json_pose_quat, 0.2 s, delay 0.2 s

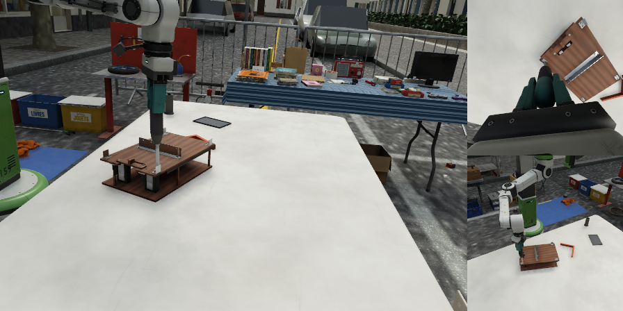R 758 -424 1020, -3 -1 -100, -58 82 1, 32. Base. Camera 1051 -1332 1266, -9 93 -36, 99 13 7
{"arm": {"position": [0.758, -0.424, 1.020], "rotation": [0.018, 0.304, -0.953, 0.000], "gripper": 0.032}, "base": [0.000, 0.000, 0.000]}

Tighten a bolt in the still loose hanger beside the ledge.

{"arm": {"position": [0.758, -0.425, 1.014], "rotation": [0.020, 0.297, -0.955, 0.009], "gripper": 0.000}}
